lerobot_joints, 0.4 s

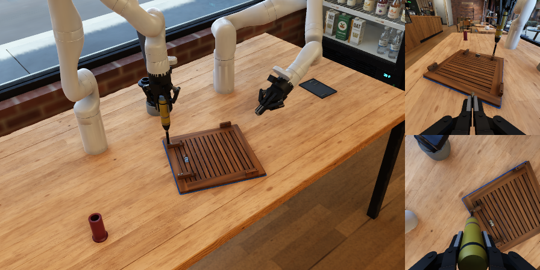R joints 19 6 -28 122 2 52 -100, 262 -124 967, 0 2 -100, 79 61 2, 33. L joints -64 73 -62 117 4 38 103, 400 227 865, -3 -87 -49, -100 1 4, 2. Camera 1337 -752 1770, -64 47 -61, 62 79 -4
{"right_j1.pos": 18.7, "right_j2.pos": 5.9, "right_j3.pos": -27.8, "right_j4.pos": 122.0, "right_j5.pos": 2.5, "right_j6.pos": 51.8, "right_j7.pos": -100.4, "right_grip.pos": 38, "left_j1.pos": -64.4, "left_j2.pos": 73.0, "left_j3.pos": -62.5, "left_j4.pos": 116.9, "left_j5.pos": 3.7, "left_j6.pos": 38.3, "left_j7.pos": 103.0, "left_grip.pos": 2}

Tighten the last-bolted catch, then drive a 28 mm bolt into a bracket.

{"right_j1.pos": 19.1, "right_j2.pos": 6.6, "right_j3.pos": -27.8, "right_j4.pos": 122.9, "right_j5.pos": 3.0, "right_j6.pos": 50.3, "right_j7.pos": -101.3, "right_grip.pos": 27, "left_j1.pos": -64.4, "left_j2.pos": 73.0, "left_j3.pos": -62.5, "left_j4.pos": 116.9, "left_j5.pos": 3.7, "left_j6.pos": 38.3, "left_j7.pos": 103.0, "left_grip.pos": 0}
